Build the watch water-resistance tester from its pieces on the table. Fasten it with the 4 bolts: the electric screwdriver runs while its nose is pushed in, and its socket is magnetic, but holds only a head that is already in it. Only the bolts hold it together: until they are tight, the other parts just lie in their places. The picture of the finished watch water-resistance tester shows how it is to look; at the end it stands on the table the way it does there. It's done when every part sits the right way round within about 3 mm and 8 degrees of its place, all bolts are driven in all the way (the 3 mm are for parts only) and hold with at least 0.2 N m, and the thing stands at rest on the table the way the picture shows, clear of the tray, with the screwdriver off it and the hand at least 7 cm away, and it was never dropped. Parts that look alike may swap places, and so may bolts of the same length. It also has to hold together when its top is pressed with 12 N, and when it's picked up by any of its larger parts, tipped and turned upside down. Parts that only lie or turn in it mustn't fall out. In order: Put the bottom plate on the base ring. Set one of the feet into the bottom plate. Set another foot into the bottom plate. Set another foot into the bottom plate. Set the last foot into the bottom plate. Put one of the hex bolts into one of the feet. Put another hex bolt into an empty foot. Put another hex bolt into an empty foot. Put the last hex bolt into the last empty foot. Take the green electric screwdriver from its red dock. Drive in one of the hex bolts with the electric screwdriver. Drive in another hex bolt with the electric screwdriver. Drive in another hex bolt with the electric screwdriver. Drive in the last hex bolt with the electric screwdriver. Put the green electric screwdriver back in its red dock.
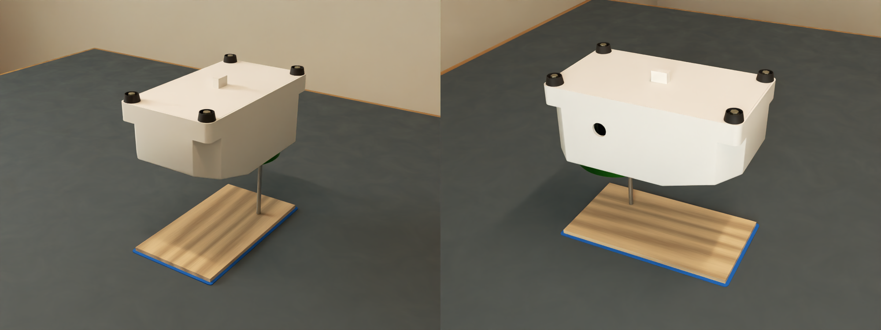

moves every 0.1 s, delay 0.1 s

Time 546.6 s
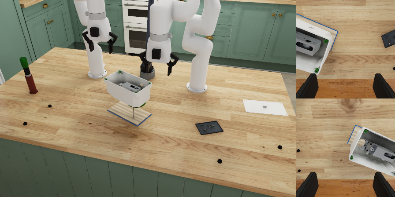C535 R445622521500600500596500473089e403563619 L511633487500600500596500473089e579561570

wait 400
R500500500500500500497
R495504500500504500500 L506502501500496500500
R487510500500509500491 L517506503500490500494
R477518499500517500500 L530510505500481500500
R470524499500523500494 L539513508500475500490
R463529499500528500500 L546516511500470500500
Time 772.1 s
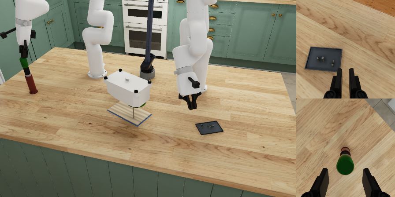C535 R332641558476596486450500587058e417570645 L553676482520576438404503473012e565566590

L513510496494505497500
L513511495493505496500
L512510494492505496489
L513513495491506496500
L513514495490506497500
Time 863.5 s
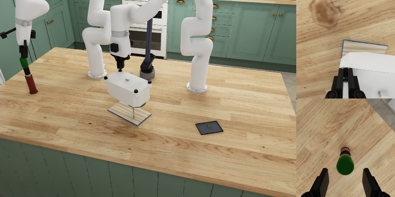C535 R332641558476596487450500587058e417570645 L465647532497600495586500450008e562564579

L501501501495500503500
L500501502495500503500
L500502502495500503500
L500502502495500503500
L500501502495500504500
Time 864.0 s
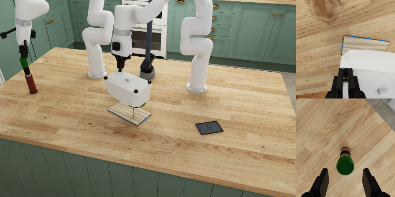C535 R332641558476596487450500587058e417570645 L465647533491599486586501450008e564565588

L500501502495500504500
L500501502494500504500
L501501501494500503500
L500501501495500503500
L500501501496500503500
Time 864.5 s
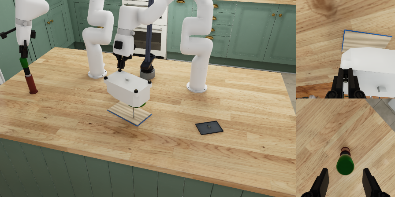C535 R332641558476596487450500587058e417570645 L465648533484596475586502449008e567568596

L501502501495500503500
L501502501495500503500
L501503501497500502500
L500502501498500502500
hold
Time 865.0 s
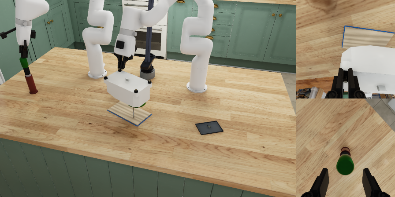C535 R332641558476596487450500587058e417570645 L466649534479593469586502449008e570570601

L499501500
L500501500
hold
L501501500
L501502501
hold
L500502502
hold
L499501501
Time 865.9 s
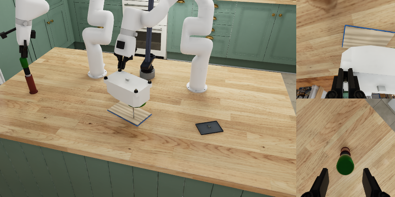C535 R332641558476596487450500587058e417570645 L466649534478592468586503450008e570571602

hold
L500502501
hold
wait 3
Le524469417
hold
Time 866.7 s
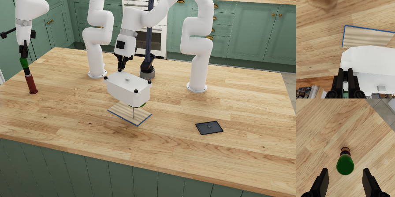C535 R332641558476596486450500587058e417570645 L466648534478592467586503449008e570571602

hold
L502513501
L503512501
hold
hold
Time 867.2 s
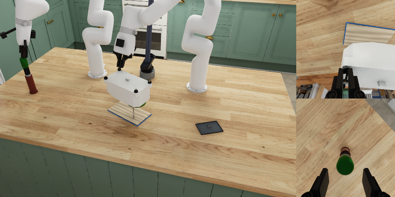C535 R332641558476596487450500587058e417570645 L465647534477591467586503449008e577563582

hold
hold
hold
hold
hold
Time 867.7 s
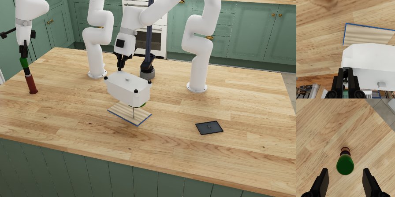C535 R332641558476596487450500587058e417570645 L465647534477592467586503449008e577563582

hold
hold
hold
hold
hold
hold
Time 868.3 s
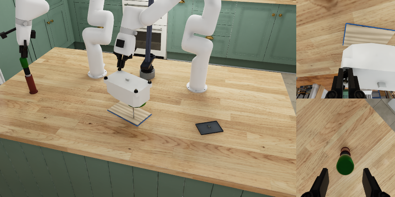C535 R332641558476596487450500587058e417570645 L465647534477592467586503449008e577563582

hold
hold
hold
hold
hold
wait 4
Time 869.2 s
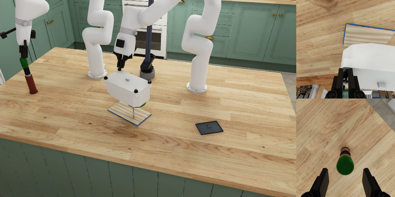C535 R332641558476596487450500587058e417570645 L465647534477592467586503449008e577563582

hold
L502507501
L502505501
L502502500503500497500
L502500500505500496500
L500496498510500494500
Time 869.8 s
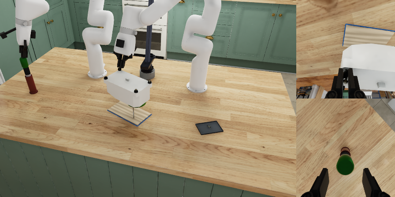C535 R332641558476596487450500587058e417570645 L465647534479592468586503449008e576563581

L497492497513500491500
L496489495514500490500
L496488495515500490500
L498490495513500492500
L498492496510500494500
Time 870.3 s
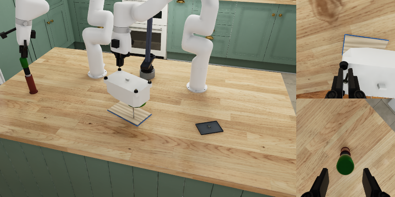C535 R332641558476596487450500587058e417570645 L464643533493599490586501449008e569562570

L498496498506500496500
hold
hold
hold
hold
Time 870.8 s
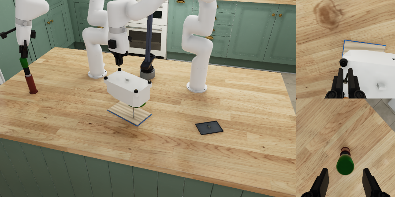C535 R332641558476596487450500587058e417570645 L464641532499600499586500449008e565562565

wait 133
L500501502500499501500
L500503503499499501500
L500504504499499501500
L500504504
L499504504500499501500
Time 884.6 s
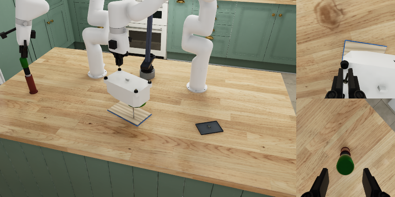C535 R332641558476596487450500587058e417570645 L464643533498600498587501451008e565562566

L499504503500498501500
L500504503
L500504504500499501500
L500504504500499501500
L500503503500499501500
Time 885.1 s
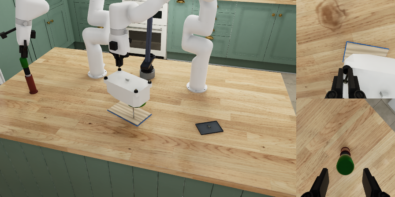C535 R332641558476596487450500587058e417570645 L464645535497600498588502453008e566562567

L500503501
L500503500
L500503500
hold
L500501500
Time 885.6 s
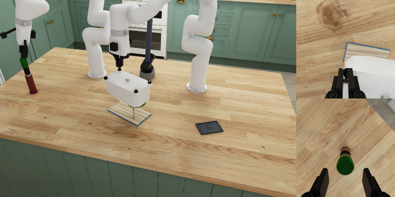C535 R332641558476596487450500587058e417570645 L464646535496600498589503454008e566562567

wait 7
L500500499
L500501499
hold
L499502501
L499502500
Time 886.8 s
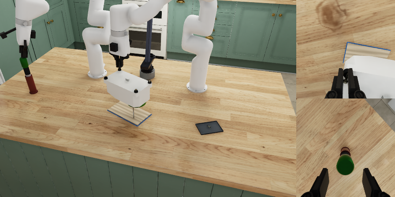C535 R332641558476596487450500587058e417570645 L463647535496600498589503454008e566562567

hold
hold
hold
L499502500500500501500
L500501500499500502500
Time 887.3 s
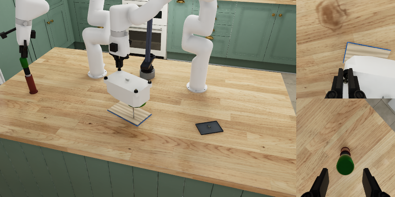C535 R332641558476596487450500587058e417570645 L463647535496600498589503454008e566562566

L500501500499500504500
L500501500499500504500
L501501500498500505500
L502501500497500505500
L502501500498500505500
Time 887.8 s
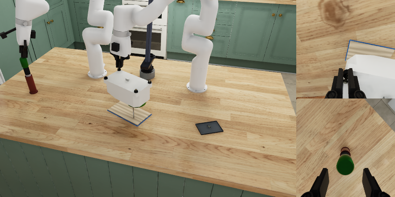C535 R332641558476596487450500587058e417570645 L463647535488599496588508453008e569562570

L502501499498500505500
L503501498498500506500
L503501498498500506500
L502501498497500506500
L502500499497500506500
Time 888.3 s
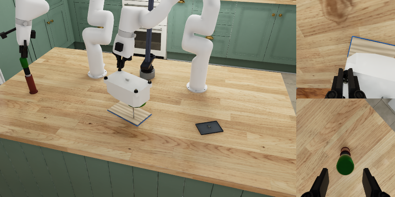C535 R332641558476596487450500587058e417570645 L465648534478597492587516453008e574562576

L502501499497500506500
L502501498498500506500
L502501499498500506500
L501501500498500505500
L501502501498500505500
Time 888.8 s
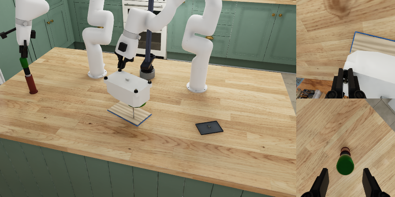C535 R332641558476596487450500587058e417570645 L466648534467594487585523452008e578563580

L501502501498500505500
L501502501498500503500
L500502500499500502500
hold
hold
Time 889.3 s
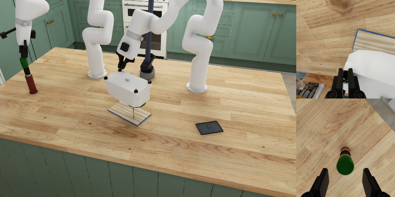C535 R332641558476596487450500587058e417570645 L466649534461591484583527451008e581563582

hold
L500501499
L501501500
hold
L500501501
hold
L499502501
